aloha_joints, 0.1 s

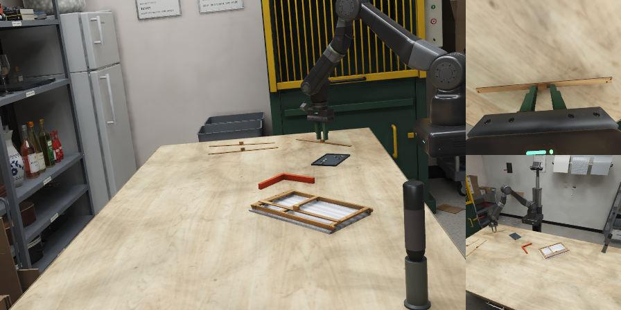R joints 33 62 76 0 43 -79, 497 -365 785, 0 0 -100, 71 -70 0, 27. Torso joints 479. Base. Camera 593 1990 1312, 12 -96 -24, -99 -10 -11
[0.580, 1.074, 1.318, -0.006, 0.749, -1.376, 0.25, 0.479, 0.000, 0.000, 0.000]

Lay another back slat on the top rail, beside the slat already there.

[0.581, 1.084, 1.321, -0.006, 0.735, -1.377, 0.25, 0.479, 0.000, 0.000, 0.000]
